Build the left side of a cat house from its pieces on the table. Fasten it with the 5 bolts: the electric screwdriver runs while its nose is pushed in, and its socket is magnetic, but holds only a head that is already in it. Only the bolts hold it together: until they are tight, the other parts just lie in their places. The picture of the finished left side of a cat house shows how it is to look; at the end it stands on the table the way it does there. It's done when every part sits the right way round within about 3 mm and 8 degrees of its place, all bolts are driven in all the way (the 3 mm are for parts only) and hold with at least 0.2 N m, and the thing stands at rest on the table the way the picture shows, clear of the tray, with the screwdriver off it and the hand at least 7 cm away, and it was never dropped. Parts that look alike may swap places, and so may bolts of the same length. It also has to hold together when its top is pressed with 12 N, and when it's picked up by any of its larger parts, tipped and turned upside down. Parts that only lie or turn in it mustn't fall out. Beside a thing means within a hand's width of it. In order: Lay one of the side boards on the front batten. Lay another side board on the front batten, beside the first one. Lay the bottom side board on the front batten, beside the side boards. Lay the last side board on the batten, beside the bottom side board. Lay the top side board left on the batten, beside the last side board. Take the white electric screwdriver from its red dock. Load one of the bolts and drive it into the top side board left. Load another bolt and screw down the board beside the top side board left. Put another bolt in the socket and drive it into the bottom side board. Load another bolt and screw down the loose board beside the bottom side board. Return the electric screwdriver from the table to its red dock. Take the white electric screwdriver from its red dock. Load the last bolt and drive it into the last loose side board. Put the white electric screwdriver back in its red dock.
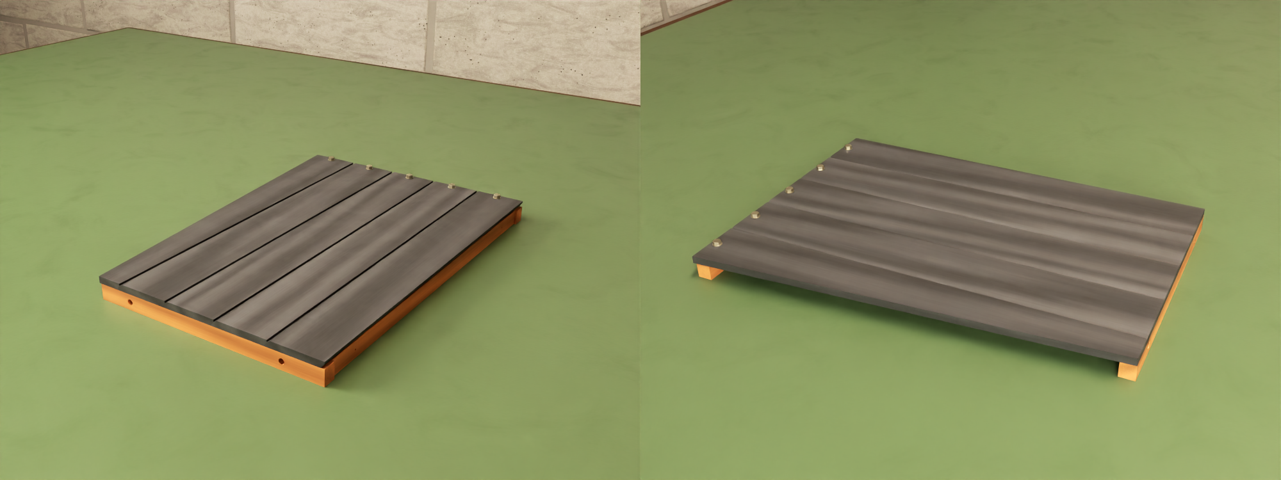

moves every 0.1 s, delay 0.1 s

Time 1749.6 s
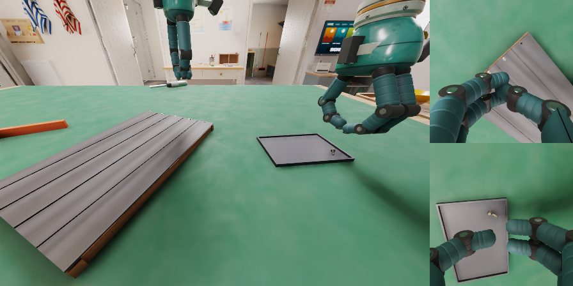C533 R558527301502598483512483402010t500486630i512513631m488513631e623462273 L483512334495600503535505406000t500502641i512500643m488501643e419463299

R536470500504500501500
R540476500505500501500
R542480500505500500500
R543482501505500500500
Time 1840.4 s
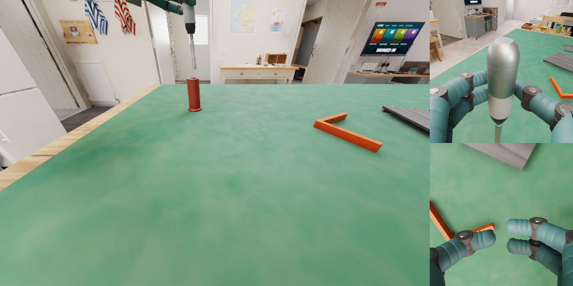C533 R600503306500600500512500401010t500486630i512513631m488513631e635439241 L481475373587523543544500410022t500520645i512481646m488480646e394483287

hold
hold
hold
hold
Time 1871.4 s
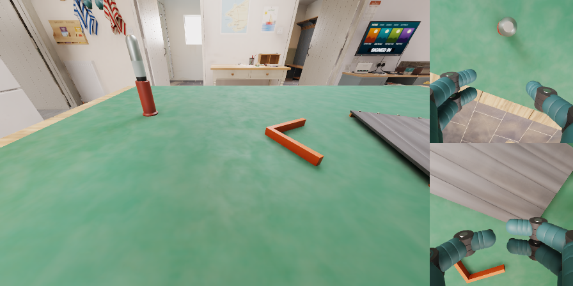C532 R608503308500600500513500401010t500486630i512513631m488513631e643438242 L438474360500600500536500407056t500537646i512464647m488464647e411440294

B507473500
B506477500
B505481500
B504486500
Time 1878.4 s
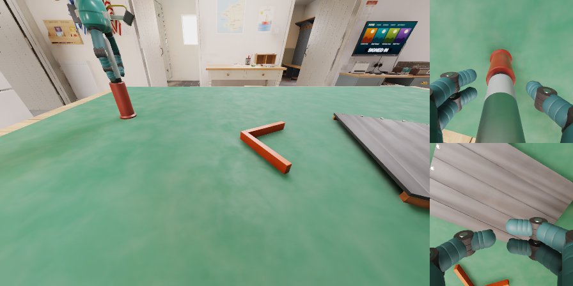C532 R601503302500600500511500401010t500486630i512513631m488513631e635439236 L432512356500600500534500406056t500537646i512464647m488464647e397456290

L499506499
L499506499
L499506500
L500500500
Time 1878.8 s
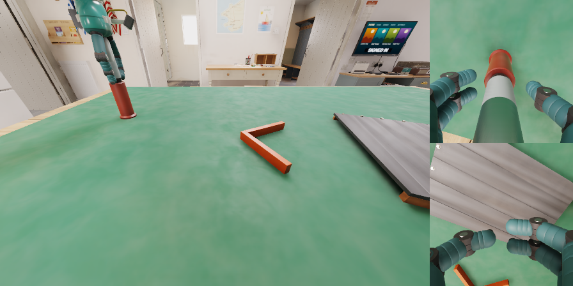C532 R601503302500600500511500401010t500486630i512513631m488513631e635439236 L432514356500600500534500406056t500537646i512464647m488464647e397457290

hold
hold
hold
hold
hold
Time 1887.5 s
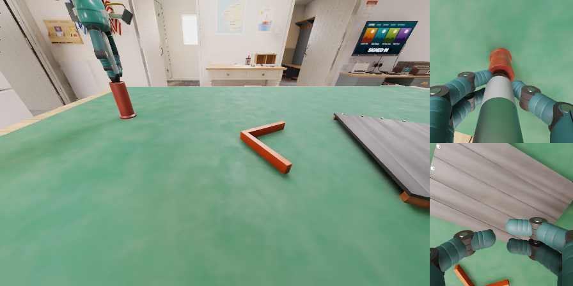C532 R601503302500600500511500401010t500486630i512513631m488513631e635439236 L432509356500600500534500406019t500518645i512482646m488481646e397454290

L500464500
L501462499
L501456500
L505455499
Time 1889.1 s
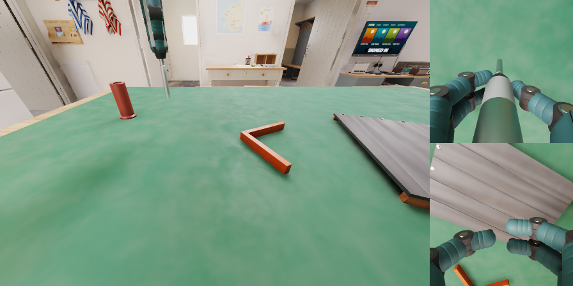C532 R601504302500600500511500401010t500486630i512513631m488513631e635439236 L475498338500600500534500406019t500518645i512482646m488481646e414450298

L521508491
L512505494
L505502498
hold
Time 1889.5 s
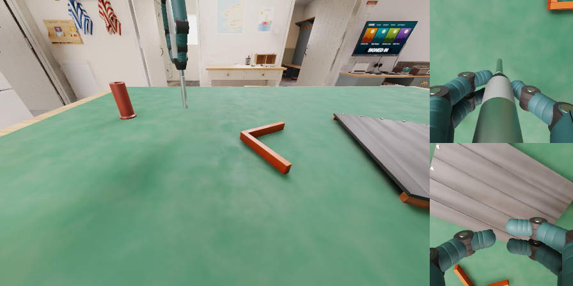C532 R601504302500600500511500401010t500486630i512513631m488513631e635439236 L483502334500600499534500406019t500518645i512482646m488481646e418452299

hold
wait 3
Li500523489 B500499500
B500497500
B500494500
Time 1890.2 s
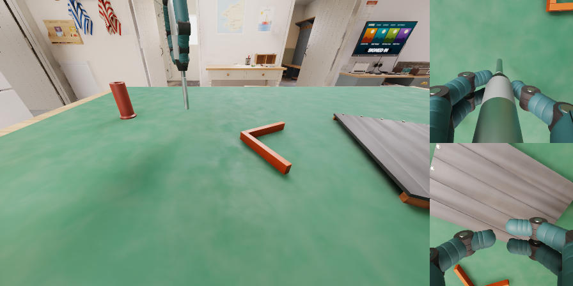C532 R601504302500600500511500401010t500486630i512513631m488513631e636439236 L484502334500600499534499406019t500518645i512482646m488481646e419452299

B500491500
B500489500
B500487500
B500484500
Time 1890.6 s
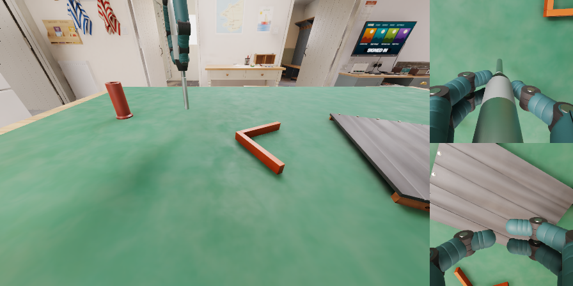C533 R602504303500600500511500401010t500486630i512513631m488513631e637439237 L485502336500600499534499406019t500518645i512482646m488481646e420452301

B500482500
B500480500
B500478500
B500475500
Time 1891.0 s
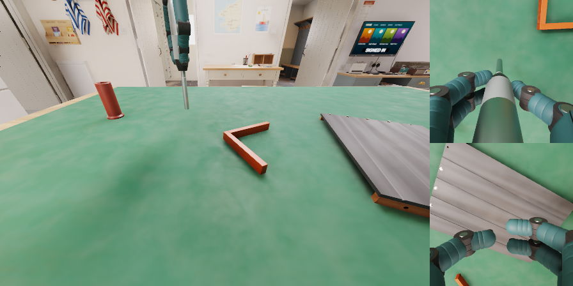C533 R602506305500600500512500401010t500486630i512513631m488513631e639442239 L485505335500600499536499407019t500518645i512482646m488481646e421454299

B500474500
B500472499
B500470499
B500468500
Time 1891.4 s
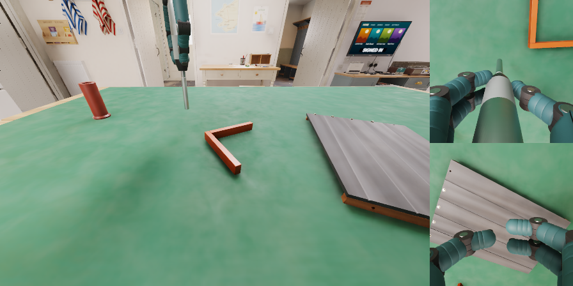C532 R605503306500600500511500401010t500486630i512513631m488513631e641439239 L487502337500600499535499406019t500518645i512482646m488481646e424451302

B500467500
B500466500
B500465500
B500463500
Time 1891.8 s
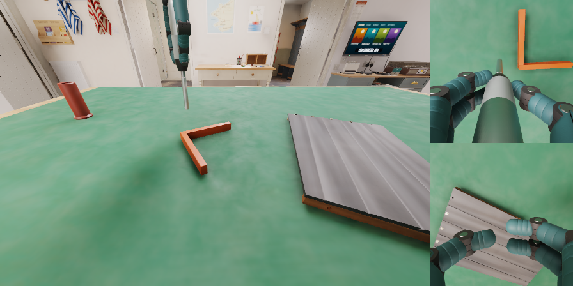C533 R605501309500600500511500401010t500486630i512513631m488513631e641436243 L487499341500600499535499406019t500518645i512482646m488481646e424449305

B500462500
B500462500
B500461499
B500460499
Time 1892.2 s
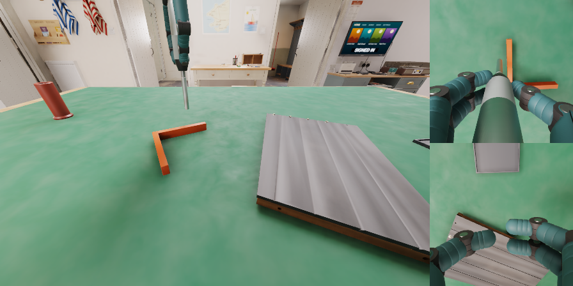C533 R608503306500600500512500401010t500486630i512513631m488513631e645438240 L490501337500600499536499407019t500518645i512482646m488481646e427451301

B500460500
B500460500
B500460500
B500460500
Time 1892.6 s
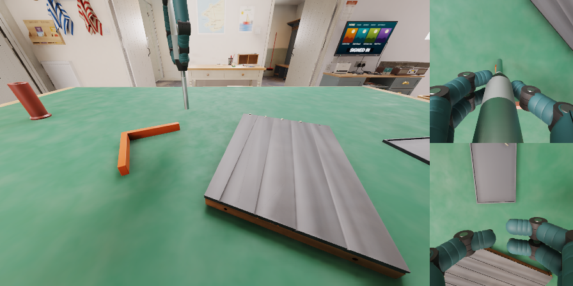C533 R604504304500600500512500401010t500486630i512513631m488513631e641439238 L487502335500600499535499406019t500518645i512482646m488481646e424451300

B500460500
B500461500
B500461500
B500462499
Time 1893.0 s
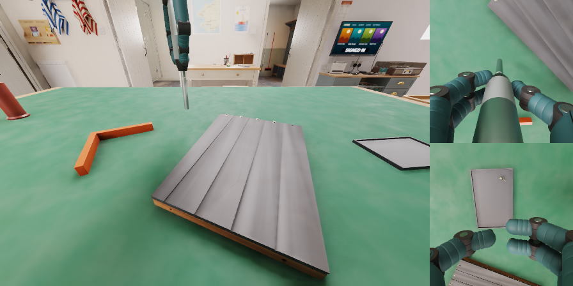C533 R607506305500600500512500401010t500486630i512513631m488513631e644441239 L489504336500600499535499406019t500518645i512482646m488481646e426454300

B500463499
B500464500
B500465500
B500466500
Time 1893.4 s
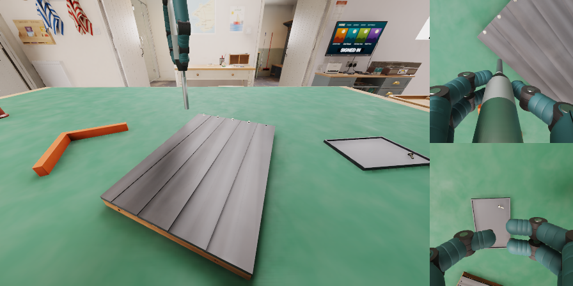C534 R603507302500600500512500401010t500486630i512513631m488513631e640442236 L486505333500600499535499406019t500518645i512482646m488481646e423455297

B500467500
B500469500
B500471500
B500473500
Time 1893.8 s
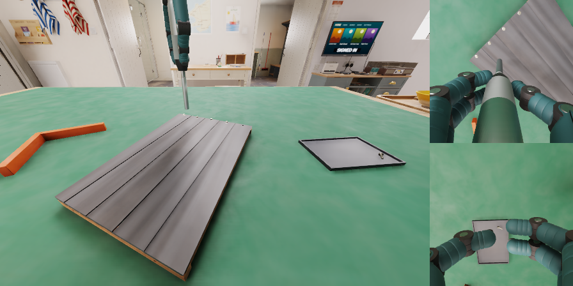C533 R605502305500600500511500401010t500486630i512513631m488513631e641437239 L488500337500600499534499406019t500518645i512482646m488481646e424450302

B500475500
B500477499
B500478499
B500480500
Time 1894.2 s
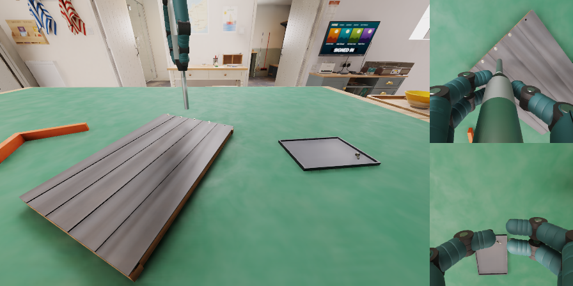C533 R606505302500600500510500400010t500486630i512513631m488513631e640440236 L489503336500600499533499406019t500518645i512482646m488481646e424453301

B500483500
B500486500
B500488500
B500490500
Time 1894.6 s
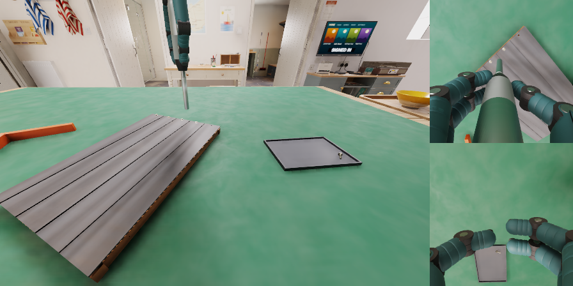C534 R605503302500600500512500401010t500486630i512513631m488513631e640439236 L487502334500600499535499406019t500518645i512482646m488481646e423451298

B500492500
B500495500
hold
Lm500524489
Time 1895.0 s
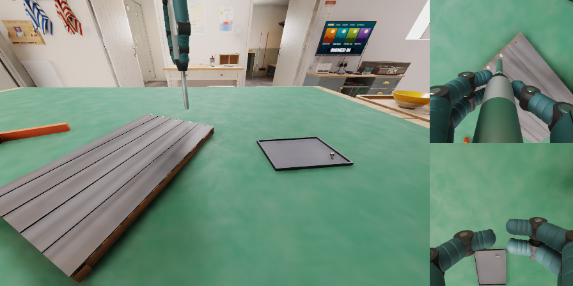C532 R601505307500600500512500401010t500486630i512513631m488513631e636440241 L483503338500600499535499406019t500518645i512482646m488481646e418453302

hold
hold
hold
hold
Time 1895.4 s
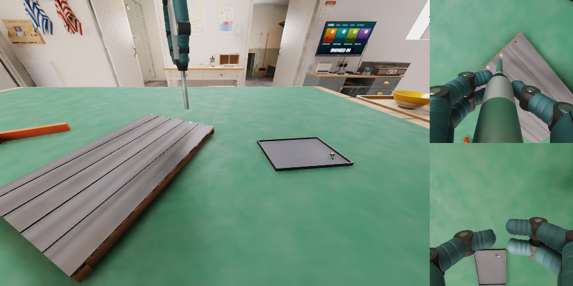C532 R601505307500600500512500401010t500486630i512513631m488513631e636440241 L483503338500600499535499406019t500518645i512482646m488481646e418453302

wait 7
L500501500
L499507499
L498513497
L497514497
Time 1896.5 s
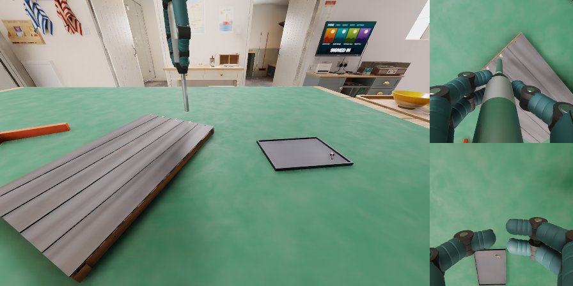C532 R601505307500600500512500401010t500486630i512513631m488513631e635440241 L482506337500600499535499406019t500518645i512482646m488481646e417454302

L498510498
L499505499
hold
hold
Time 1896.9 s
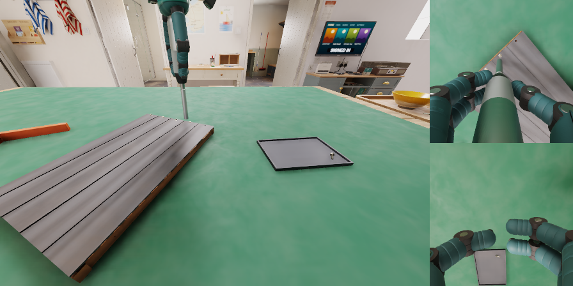C532 R601505307500600500512500401010t500486630i512513631m488513631e635440241 L482509337500600499535499406019t500518645i512482646m488481646e416456302

hold
hold
hold
hold
hold
hold
Li500524489
hold
hold
hold
hold
Lt500473487
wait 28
L501500500
L504502501
L505503501
L505503501
L503503501
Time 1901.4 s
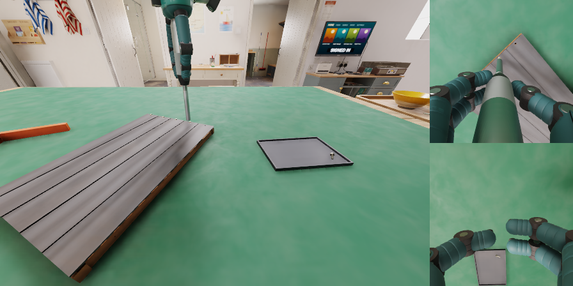C532 R601505307500600500512500401010t500486630i512513631m488513631e635440241 L484511337500600499535499406019t500518645i512482646m488481646e418457302

L501502501
L500501500
hold
hold
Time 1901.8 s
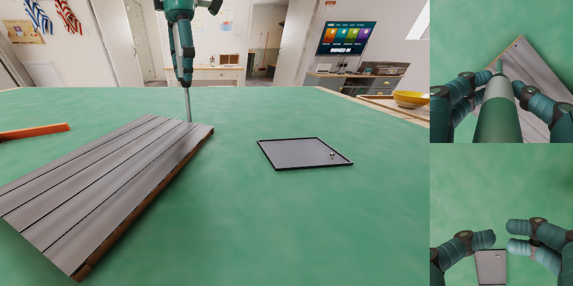C532 R601505307500600500512500401010t500486630i512513631m488513631e635440241 L484511337500600499535499406019t500518645i512482646m488481646e418457302

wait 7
L500502500
L500504500
L500505500
L500506500
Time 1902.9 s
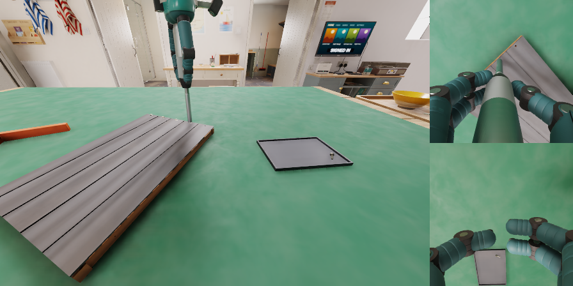C532 R601505307500600500512500401010t500486630i512513631m488513631e635440241 L484512337500600499535500406019t500518645i512482646m488481646e418458302

hold
hold
L500505500
hold
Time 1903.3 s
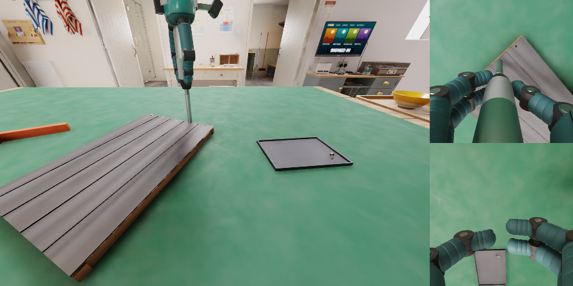C532 R601505307500600500512500401010t500486630i512513631m488513631e635440241 L484513337500600499535499406019t500518645i512483646m488481646e418458302

hold
L500504500
L500505500m500523490
hold
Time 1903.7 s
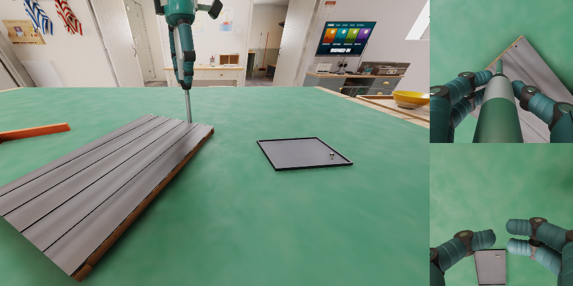C532 R601505307500600500512500401010t500486630i512513631m488513631e635440241 L484513337500600499536499407019t500518645i512483646m488482646e418458303

hold
hold
L500505500
hold
hold
L500505500
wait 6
Le500516500
hold
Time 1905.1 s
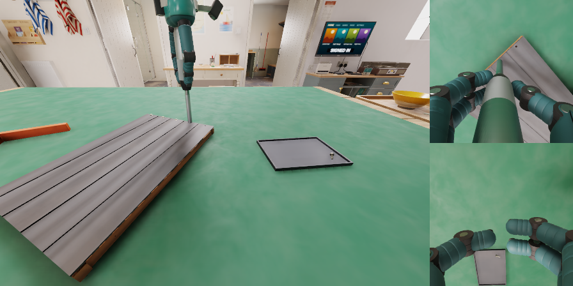C532 R601505307500600500512500401010t500486630i512513631m488513631e635440241 L484513337500600500535500406019t500518645i512483646m488482646e418460303

hold
hold
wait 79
R496502500 L499504500
R490506500499500500500 L499501500
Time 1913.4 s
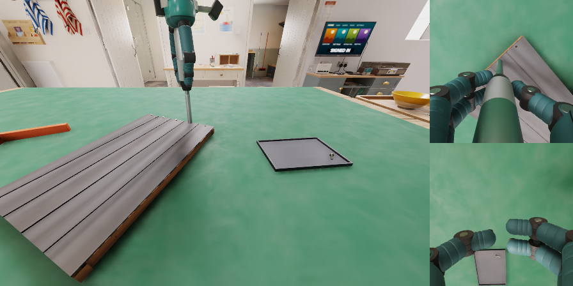C532 R600505307500600500512500401010t500486630i512513631m488513631e635440241 L484513337500600499535500406019t500518645i512483646m488482646e419462303

R482511500498500500500 L497500502498500498500
R475516501497500499500 L493502507494500494500
R469519500496500499500 L489504511490500489500
R465522499495500500500 L485505515486500486500
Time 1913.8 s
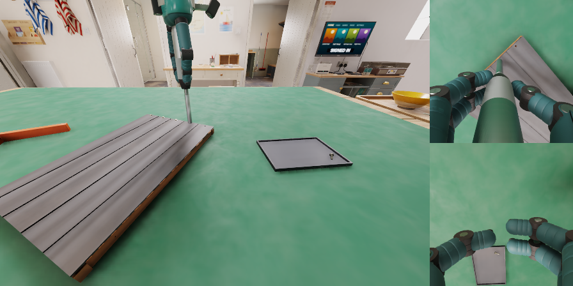C532 R592510306501600497512497401010t500486630i512513631m488513631e635446250 L482513339506600494535492407019t500518645i512483646m488482646e416463302

R463523498495500500500 L483507517484500484500
R462524499495500499500 L482510518484500483500
R460524499495500499500 L484510516486500485500
R458524499495500500500 L487509512489500488500
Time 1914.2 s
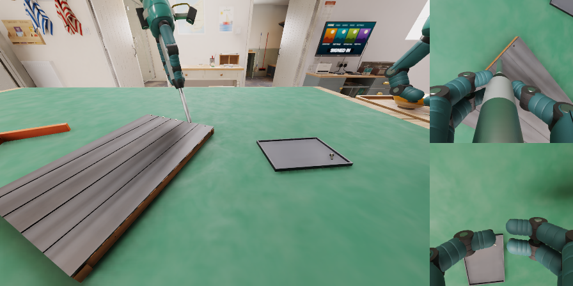C532 R575520305502599489512489401010t500486630i512513631m488513631e630457265 L476514346529591471530463412019t500518645i512483646m488482646e417469302

R460524499496500500500e479523535 L491503508493500493500
R463525499496500500500 L495495505497500497500
R471525500497500500500 L497484502
R481525499498500500500 L497473502500499500500
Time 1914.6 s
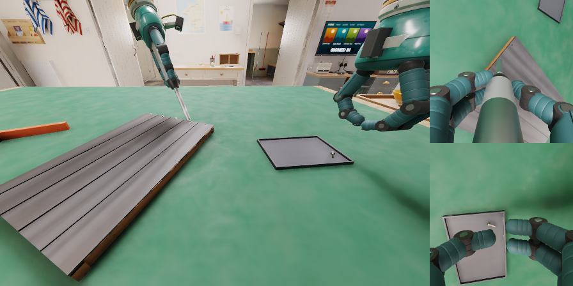C532 R558530305502598483512483402010t500486630i512513631m488513631e621466279 L473513348537585463525452416019t500518645i512483646m488482646e419468303

R490524498 L499468495496498497500
R496520499 L504465484489495493500
R499512500 L507467478485494491500
R500505500 L506473478485494491500m500524489
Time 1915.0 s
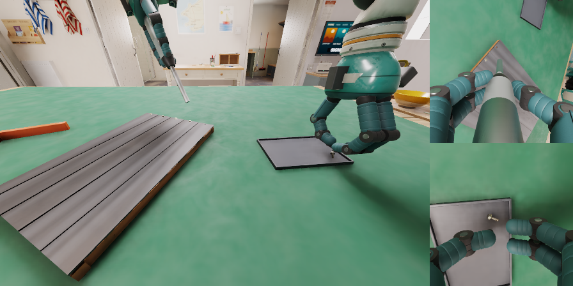C532 R555540305502598482512481402010t500486630i512513631m488513631e618472281 L473499344545578456526442423019t500518645i512483646m488482646e416466302

L505479481488495492500
R500500500 L503485486492496494500
L502490492495498497500
hold
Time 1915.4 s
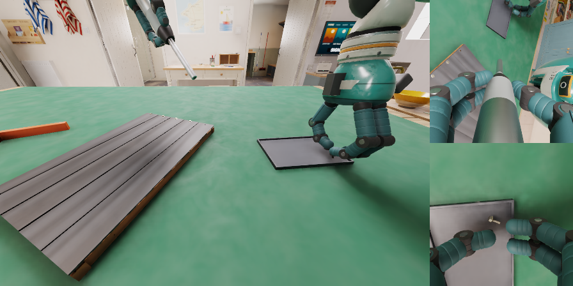C532 R555540305502598482512482402010t500486630i512513631m488513631e619472281 L476490337555566449525429434019t500518645i512483646m488482646e412467300

L501499500499500499500
L500500500
hold
hold
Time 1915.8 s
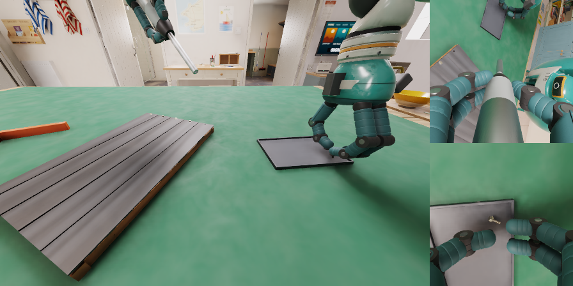C532 R555540305502598482512482402010t500486630i512513631m488513631e619472281 L476490336556564448524427436019t500518645i512483646m488482646e412468300

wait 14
R500501500500501500500
R501503501500502500500
R502505501499502500500
R501505501
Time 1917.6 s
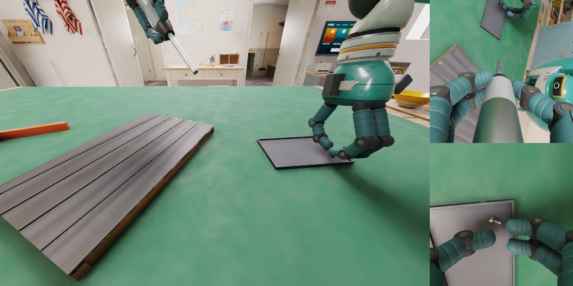C532 R555541305502598482510481402010t500486630i512513631m488513631e619472281 L476490336556564448524427436019t500518645i512483646m488482646e412468300

R500505501500501500500
R501504500
R501504500
R500504500
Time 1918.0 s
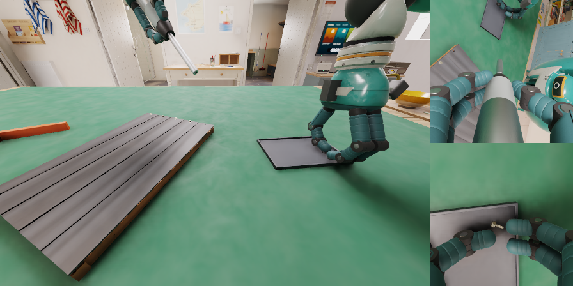C532 R555543305502598481509481402010t500486630i512513631m488513631e619473281 L476490336556564448524427436019t500518645i512483646m488482646e412468300

R499504500
R500500500
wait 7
Rt500499501
Rt500502501i500497500m500497500
R500501500t500505500i500495500m500495500
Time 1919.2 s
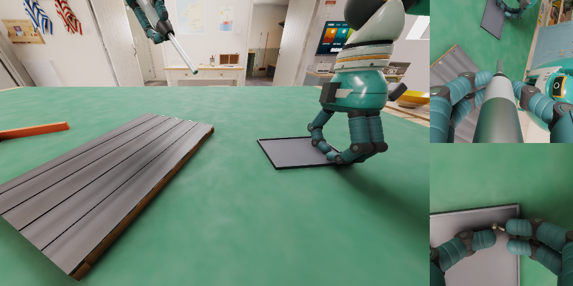C532 R555543305502598481509481402009t500486629i512512631m488512631e619473281 L476490336556564448524427436019t500518645i512483646m488482646e412468300

R500503499i500495500m500495500
R500504499t500504500i500495500m500495500
Rt500503501i500495500m500495500
Rt500503501
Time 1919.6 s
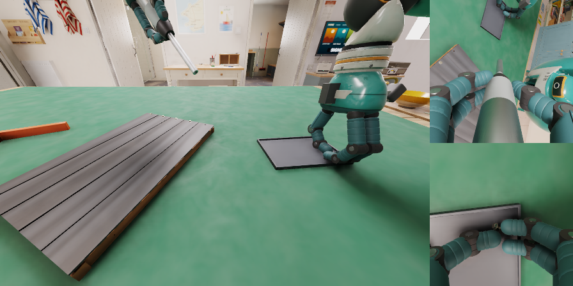C532 R555544306502598482509482402000t500492629i512506631m488506631e619474281 L476490336556564448524427436019t500518645i512483646m488482646e412468300

Rt500499500i500499499m500499499
Rt500500499i500498498m500498499
Rt500502498i500496497m500497498
Rt500504498
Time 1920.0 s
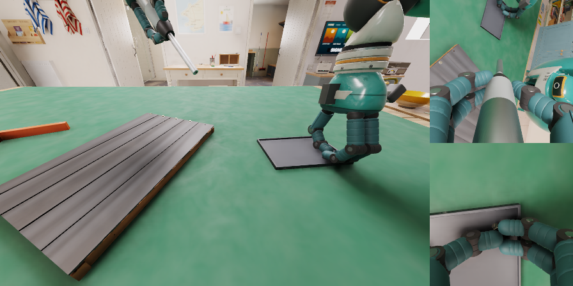C532 R555544305502598482509482402000t500493628i512505630m488504630e619474281 L476490336556564448524427436019t500518645i512483646m488482646e412468300

hold
Rt500503499
Rt500501500i500499500m500499500
hold
